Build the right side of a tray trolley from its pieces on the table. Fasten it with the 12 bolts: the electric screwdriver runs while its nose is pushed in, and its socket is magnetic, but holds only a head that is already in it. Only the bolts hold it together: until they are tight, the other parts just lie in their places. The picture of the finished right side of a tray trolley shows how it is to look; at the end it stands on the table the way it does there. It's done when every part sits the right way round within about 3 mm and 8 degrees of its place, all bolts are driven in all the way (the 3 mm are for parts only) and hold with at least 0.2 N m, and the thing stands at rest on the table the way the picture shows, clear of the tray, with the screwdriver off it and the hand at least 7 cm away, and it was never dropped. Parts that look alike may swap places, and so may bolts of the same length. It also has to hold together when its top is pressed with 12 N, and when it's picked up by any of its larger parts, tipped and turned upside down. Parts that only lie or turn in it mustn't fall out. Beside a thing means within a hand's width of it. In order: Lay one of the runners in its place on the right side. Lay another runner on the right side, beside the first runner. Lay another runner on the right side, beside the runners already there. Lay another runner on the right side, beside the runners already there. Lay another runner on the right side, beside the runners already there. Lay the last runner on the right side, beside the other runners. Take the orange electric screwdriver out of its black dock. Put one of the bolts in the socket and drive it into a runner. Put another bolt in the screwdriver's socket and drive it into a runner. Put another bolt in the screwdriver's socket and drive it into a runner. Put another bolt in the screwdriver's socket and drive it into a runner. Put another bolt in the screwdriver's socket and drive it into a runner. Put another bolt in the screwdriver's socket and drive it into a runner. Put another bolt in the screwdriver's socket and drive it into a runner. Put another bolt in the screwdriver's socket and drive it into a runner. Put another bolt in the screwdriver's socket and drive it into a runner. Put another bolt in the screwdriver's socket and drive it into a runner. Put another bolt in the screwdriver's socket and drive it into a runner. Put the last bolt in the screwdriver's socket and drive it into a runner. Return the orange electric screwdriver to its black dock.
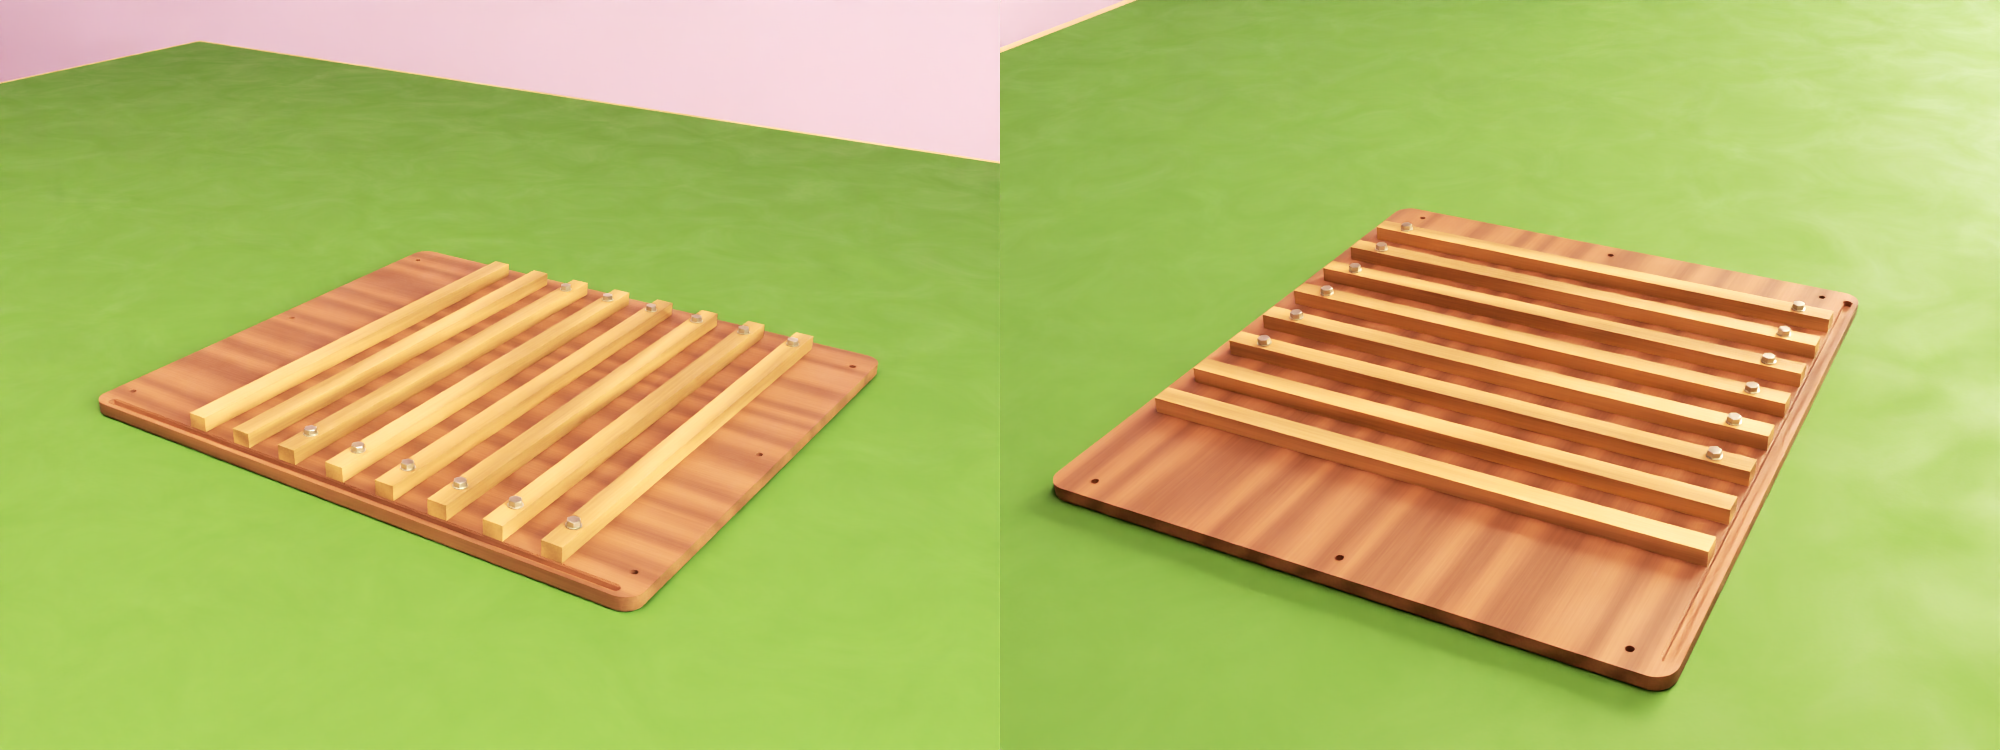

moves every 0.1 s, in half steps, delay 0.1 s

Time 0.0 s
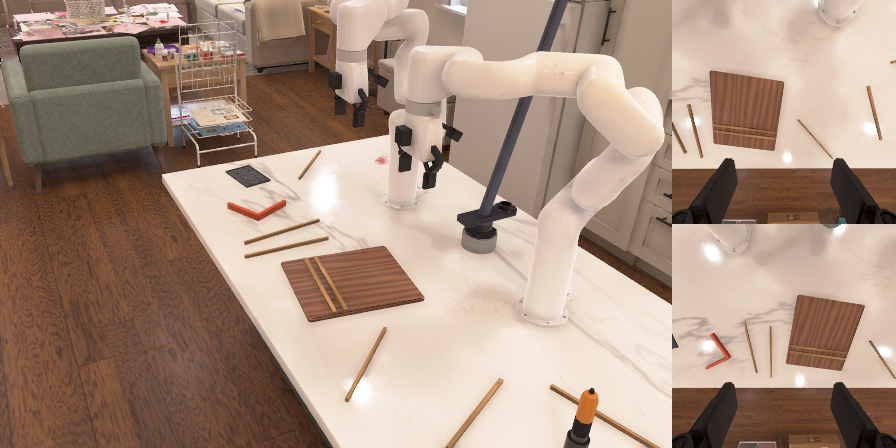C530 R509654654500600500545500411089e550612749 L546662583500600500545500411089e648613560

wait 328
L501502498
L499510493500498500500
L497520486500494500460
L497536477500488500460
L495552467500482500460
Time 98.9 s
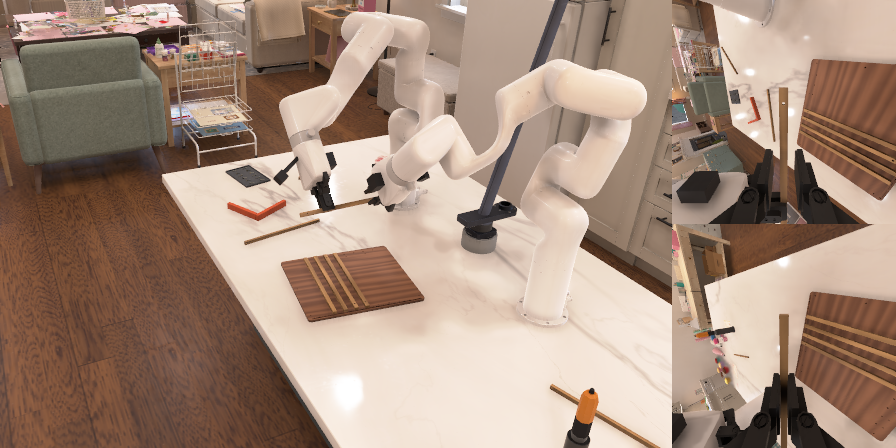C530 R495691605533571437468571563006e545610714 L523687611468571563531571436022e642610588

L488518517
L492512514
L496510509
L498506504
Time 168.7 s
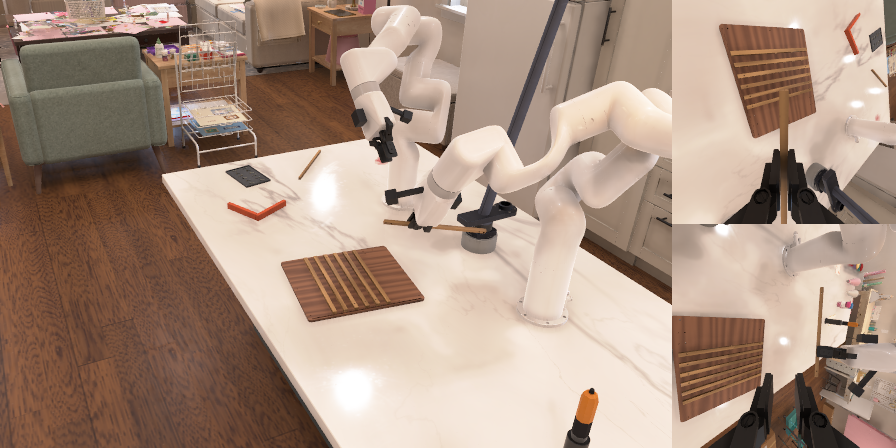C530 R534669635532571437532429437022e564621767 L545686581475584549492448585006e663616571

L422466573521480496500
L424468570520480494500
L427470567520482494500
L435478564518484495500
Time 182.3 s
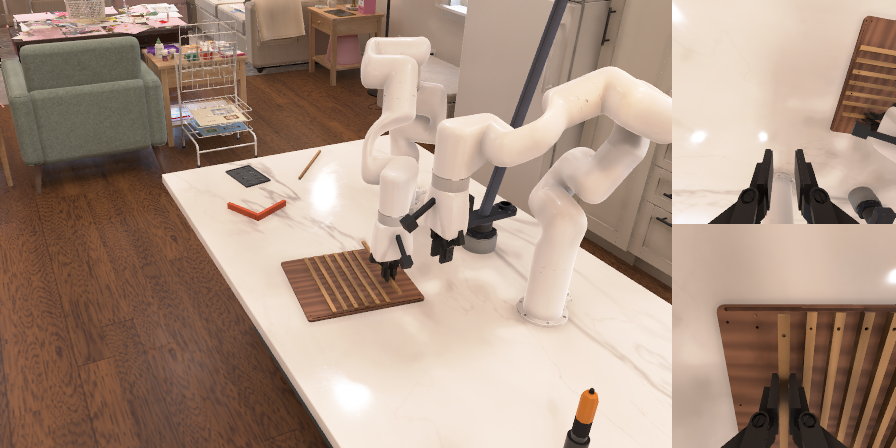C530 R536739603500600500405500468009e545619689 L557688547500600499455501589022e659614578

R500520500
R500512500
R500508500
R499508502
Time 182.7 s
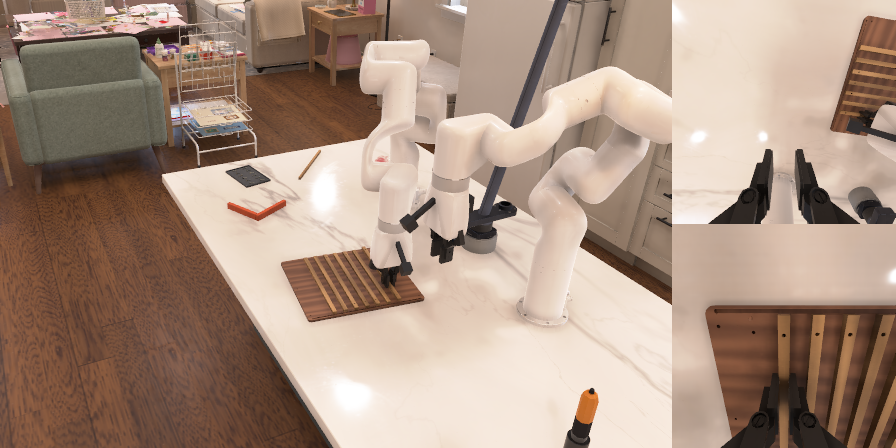C530 R537744603500600500405500468009e545621687 L557688547500600499455501589022e659614578

hold
hold
R500504500
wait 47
R499502502502500501514
R499502502502500501507
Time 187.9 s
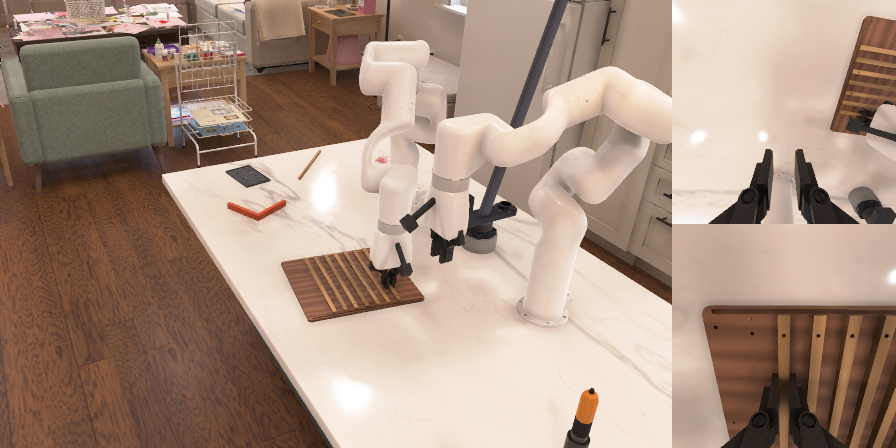C530 R537745603500600500405500468009e545621687 L557688547500600499455501589022e659614578

hold
hold
R498504499500500500485
hold
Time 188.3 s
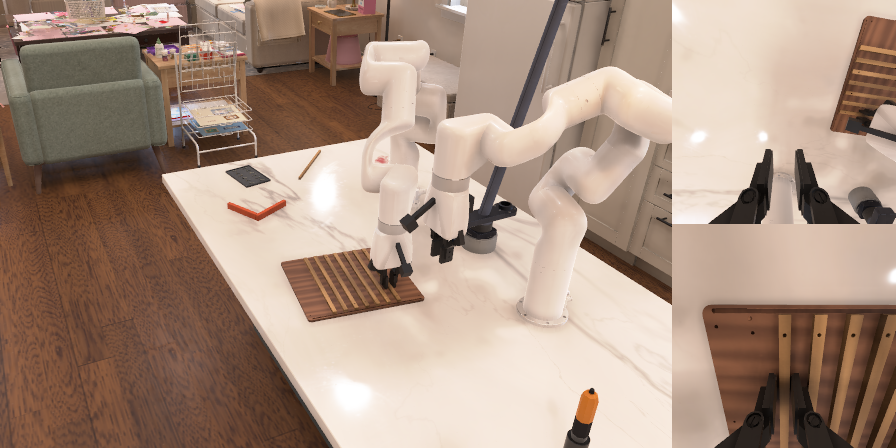C530 R537745603500600501405500468014e545621687 L557688547500600499455501589022e659614578

R502506501
hold
hold
hold
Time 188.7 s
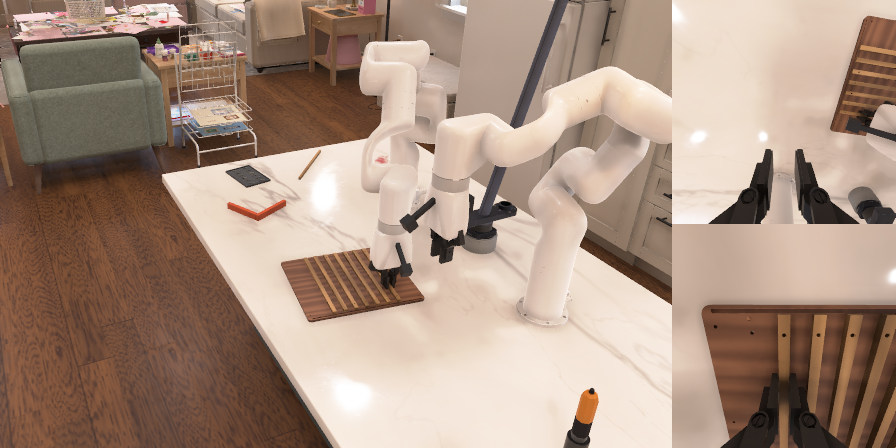C530 R537745603500600500405500468009e545621687 L557688547500600499455501589022e659614578

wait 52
R500506500500500500514
R500506500500500500507
hold
hold
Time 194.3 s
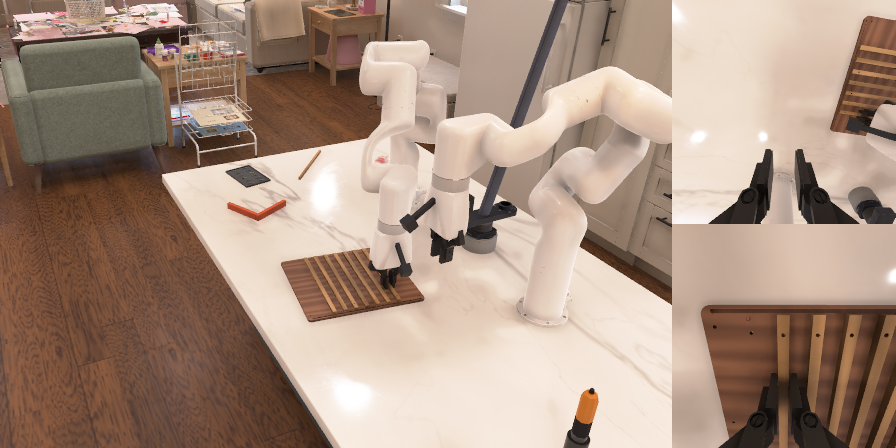C530 R536745603500600500405500468016e545621686 L557688547500600499455501589022e659614578

R504504502
R504498502
R504486502500500500506
R503464499
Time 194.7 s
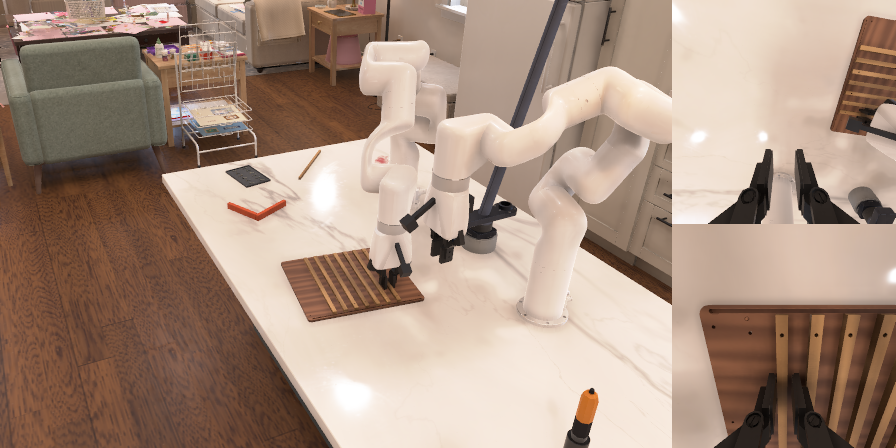C530 R536745603500600501405500468016e545621687 L557688547500600499455501589022e659614578

R499444497
R493438501500502500500
R480440506500506500500
R459450515500516500500
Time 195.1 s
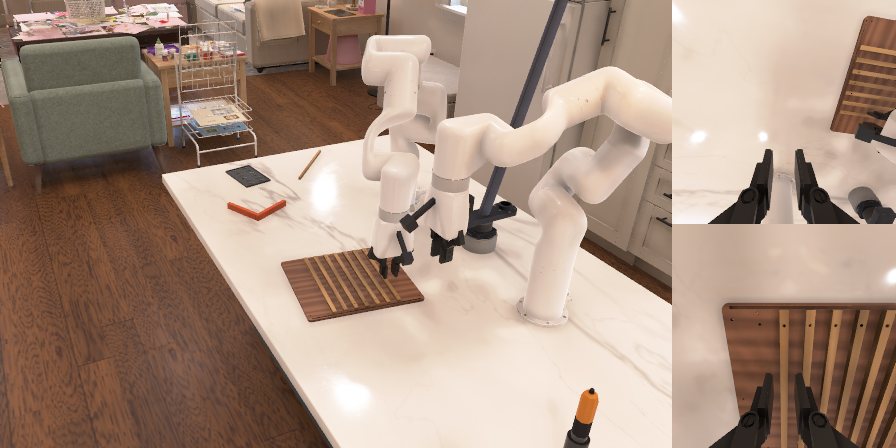C530 R536735603500600500405500468022e546618692 L557688547500600499455501589022e659614578

R441466527503522499500
R423476532503528499500
R413480534500532500500
R410486537500534500500
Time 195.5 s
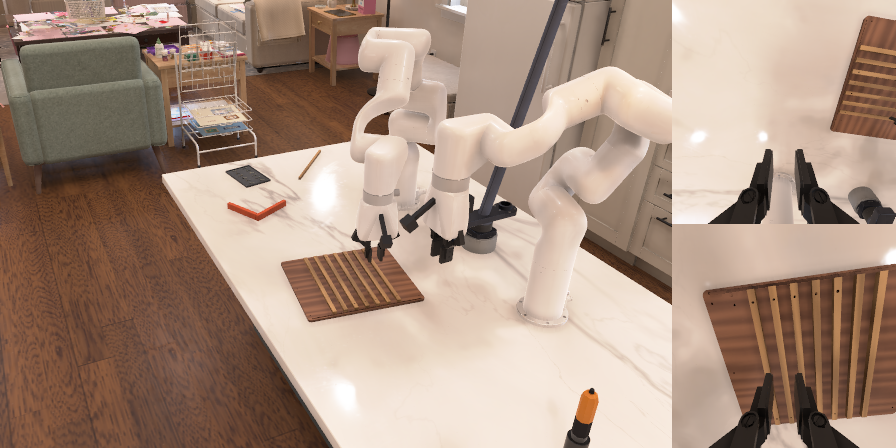C530 R524726608500600500401500483022e546615699 L557688547500600499455501589022e659614578

R411490540500534500500
R412490542500534500500
R414492548501534498500
R413492554500536500500
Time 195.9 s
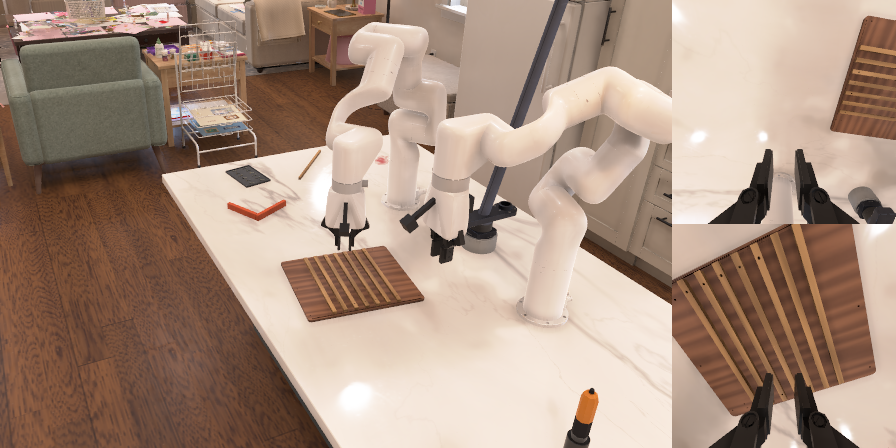C530 R503724618500600501401500512022e543613703 L557688547500600499455501589022e659614578

R421494557500536500500
R426498564500534500500
R427498568502534501500
R432496566500534500500
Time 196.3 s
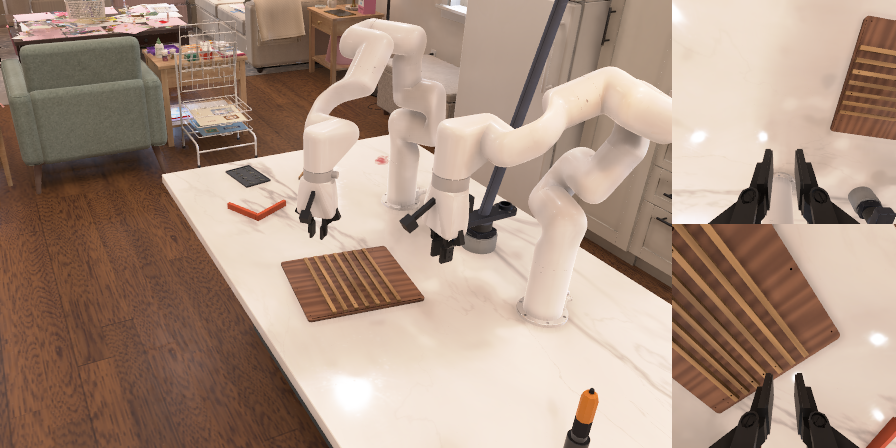C530 R488723629500600500406500535022e542613706 L557688547500600499455501589022e659614578

R432494566500536500500
R433496565500534500500
R447496551500526500500
R456496540502520501500
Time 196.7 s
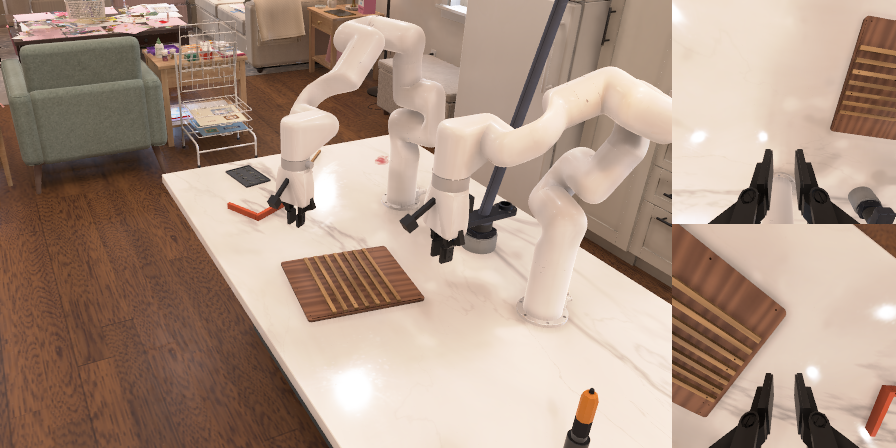C530 R472722644501600500419500559022e540612710 L557688547500600499455501589022e659614578

R471498527502514501500
R489500510500506500500
hold
hold
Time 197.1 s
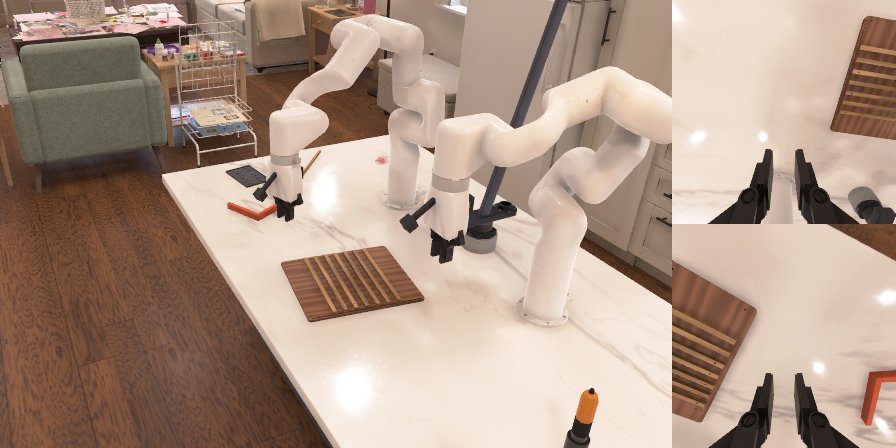C530 R467721649500600500425500566022e539612710 L557688547500600499455501589022e659614578

hold
hold
R500500500
R493502512500506500500
R470504544500520500500
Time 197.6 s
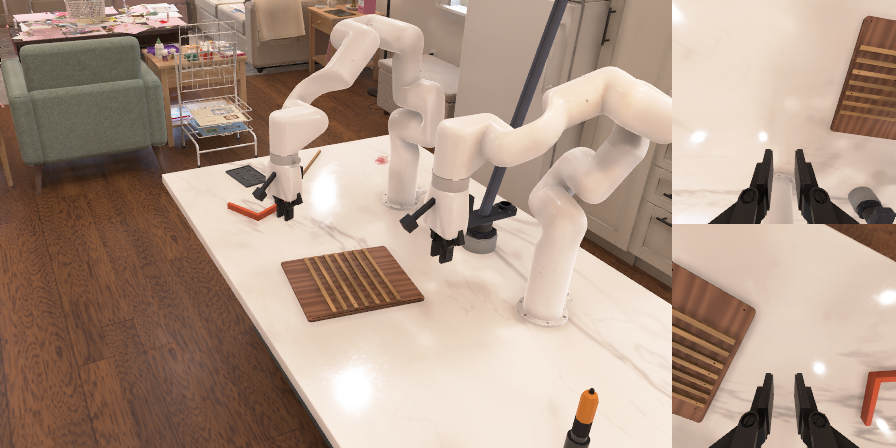C530 R467721649500600500425500566022e539612710 L557688547500600499455501589022e659614578

R440506594500544500500
R417508647500568500500
R410512703500588500500
R421514752500606500500
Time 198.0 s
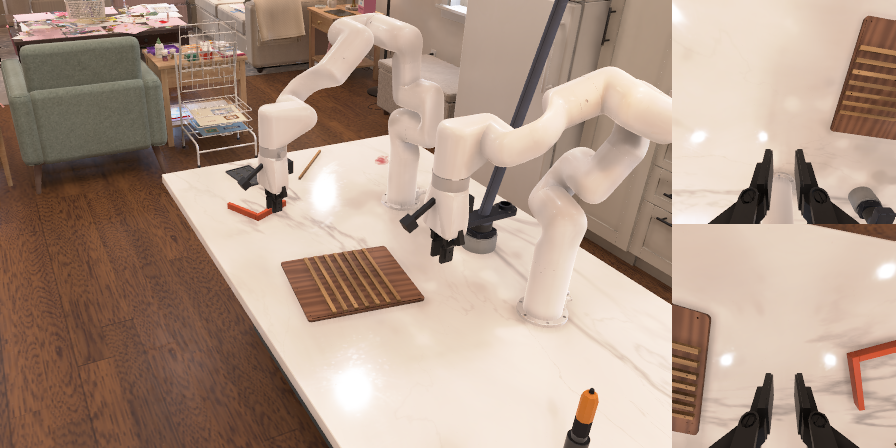C530 R453723673500600501455500589022e537612715 L557688547500600499455501589022e659614578

R448516791502622501500e492496558
R492518815502630501500
R540520820499636502500
R586518799499632502500
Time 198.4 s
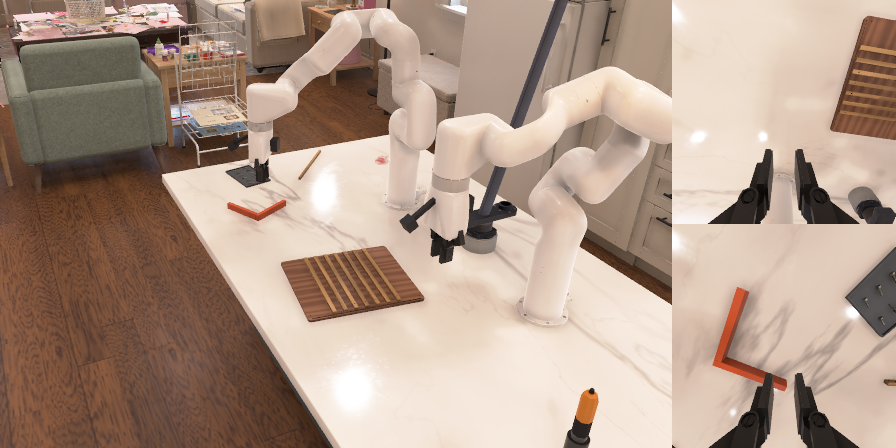C530 R445726728501600501532499595022e536611724 L557688547500600499455501589022e659614578

R627518775502630501500
R648516726502618501500e531496544
R654516678500606500500
R644512636500590500500
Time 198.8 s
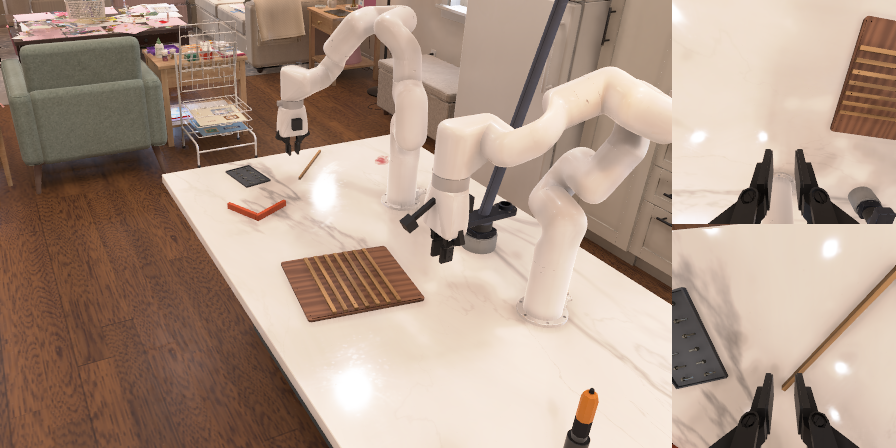C530 R473730790501600499598499519022e542610736 L557688547500600499455501589022e659614578

R611508590502566501500
R575506552502542501500
R534502523502518501500
R510502507
